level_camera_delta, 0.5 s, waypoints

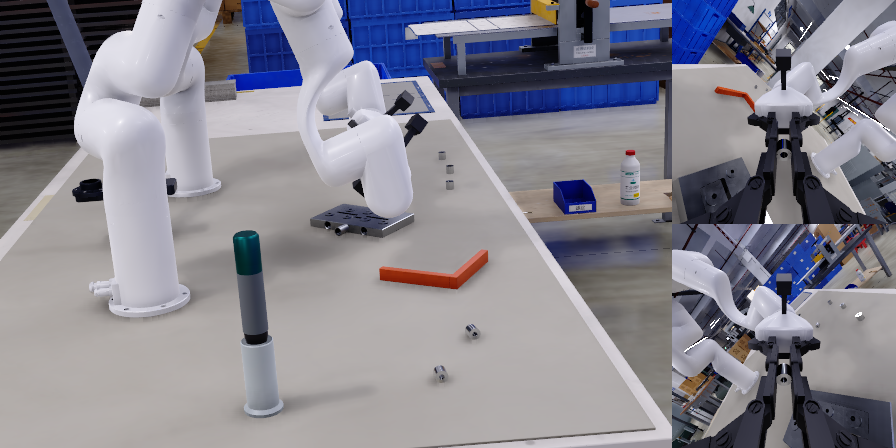R 40 447 1823, -3 0 100, 71 71 2, 15. L 38 448 1875, 2 0 -100, -71 -70 -2, 15. Camera 588, -2 30 95, 100 7 0

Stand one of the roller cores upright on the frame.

R500500500499500500485 L500500500500500500515
